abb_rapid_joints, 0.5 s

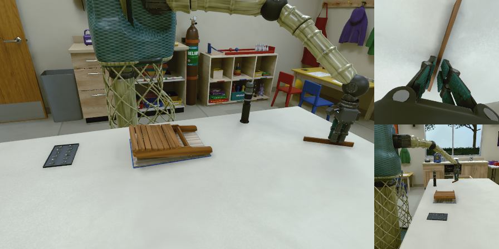R joints 89 23 -43 55 59 -53 143, 721 -796 36, 0 0 -100, 51 86 0, 16. Torso joints 789. Base. Camera -166 -1422 517, 27 85 -45, 96 -30 2
MoveAbsJ [89.3,22.7,-42.7,55.0,58.9,-52.7,143.3], vmax, fine, tool0;
g_MoveTo 15.6;
Set_torso [788.9];
Set_base [0.0,0.0,0.0];

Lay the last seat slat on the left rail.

MoveAbsJ [88.7,22.7,-42.4,54.3,58.9,-52.6,143.8], vmax, fine, tool0;
g_MoveTo 9.5;
